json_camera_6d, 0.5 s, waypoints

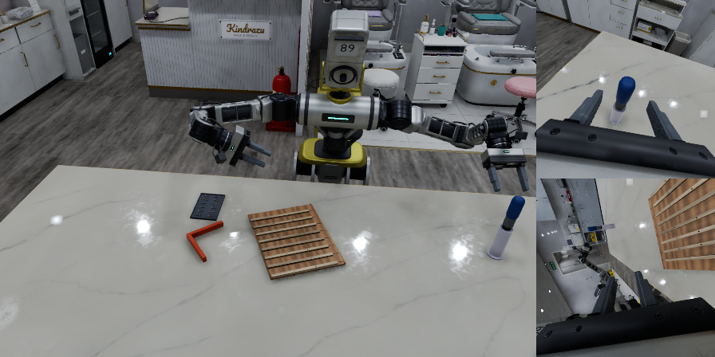R -12 -63 1264, 89 38 25, -45 77 44, 32. L 727 26 1222, 2 92 -40, -100 1 -2, 75. Base. Camera 940, 0 -82 -57
{"right": {"position": [-0.012, -0.063, 1.264], "rotation": [0.024, 0.506, -0.862, -0.453, 0.774, 0.442], "gripper": 0.032}, "left": {"position": [0.727, 0.026, 1.222], "rotation": [0.017, -0.401, -0.916, -1.000, 0.011, -0.023], "gripper": 0.075}, "base": [0.000, 0.000, 0.000]}

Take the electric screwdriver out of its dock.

{"right": {"position": [-0.012, -0.063, 1.264], "rotation": [0.025, 0.506, -0.862, -0.453, 0.775, 0.441], "gripper": 0.032}, "left": {"position": [0.727, 0.031, 1.221], "rotation": [0.016, -0.400, -0.916, -1.000, 0.012, -0.023], "gripper": 0.075}, "base": [0.000, 0.000, 0.000]}
